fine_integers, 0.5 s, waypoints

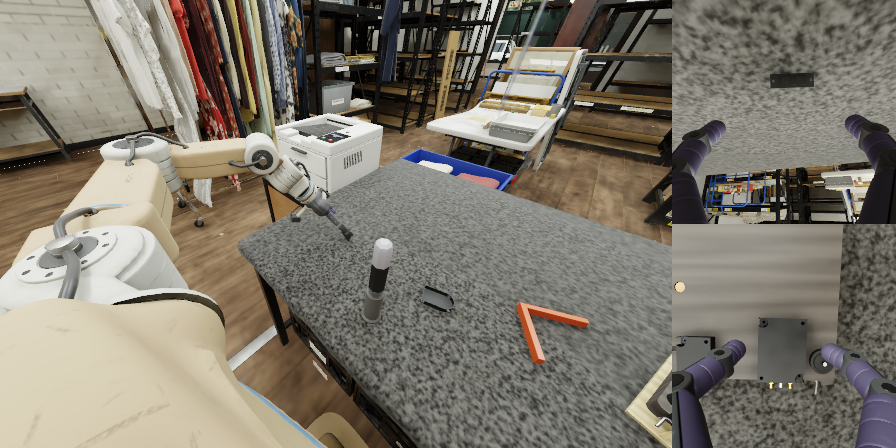R 494 -476 881, 30 -12 -95, -33 -94 1, 65, tips 0 -41 146, 0 40 147. L 483 434 843, 57 -22 -79, 35 94 0, 103, tips 0 61 147, 0 -59 147. Base. Head 45 39. Camera 94 61 1267, 55 55 -63, 71 -71 0
49443,-47567,88067,29891,-5064,4948,6485,0,-4118,14579,0,4027,14670,48303,43362,84319,4456,24474,-1575,10343,0,6104,14652,0,-5899,14676,0,0,0,7864,6767

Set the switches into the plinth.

49450,-47520,88085,29885,-5065,4948,6545,0,-4157,14579,0,4104,14673,50688,43590,78892,4401,23858,-1633,6817,0,4737,14635,0,-3578,13551,0,21,1,7842,6765
